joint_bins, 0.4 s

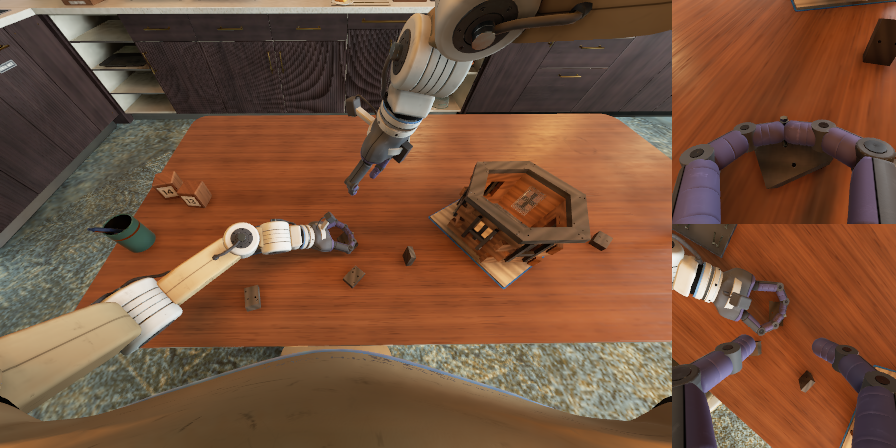R joints 122 10 -107 97 -63 17 -135, 427 -57 260, 19 19 -96, 71 -70 0, 48, tips 0 -32 146, 0 32 146. L joints 30 13 -49 78 -34 -15 118, 442 -48 30, 35 -79 -50, -91 -41 0, 0, tips 0 7 130, 0 -6 130. Torso joints 487. Base. Head 0 55. Camera 95 0 586, 57 0 -82, 0 -100 0

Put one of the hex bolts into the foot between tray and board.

128 128 128 128 128 128 128 97 128 128 128 128 128 128 118 129 131 117 141 161 111 0 128 128 128 128 128 128 128 128 128 128 128 128
